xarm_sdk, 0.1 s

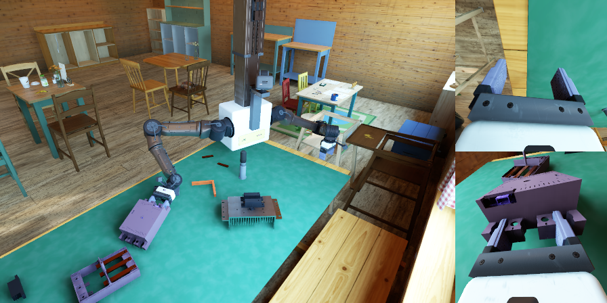R 275 -718 72, 57 -79 -20, -81 -58 0, 71. L 398 369 90, 0 0 -100, 18 -98 0, 82. Base. Camera 1324 -945 1024, -72 45 -53, 52 85 0
right.set_servo_cartesian([275.4, -717.8, 71.8, -179.4, -78.4, -54.8])
right.set_gripper_position(645)
left.set_servo_cartesian([398.4, 369.1, 90.2, -179.9, -0.3, 10.2])
left.set_gripper_position(742)
base.move(0.0, 0.0, 0.0)

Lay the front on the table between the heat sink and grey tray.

right.set_servo_cartesian([275.6, -718.0, 61.8, -179.4, -80.4, -54.8])
right.set_gripper_position(555)
left.set_servo_cartesian([398.9, 368.5, 89.7, -180.0, -0.3, 10.1])
base.move(-0.1, 0.0, 0.0)
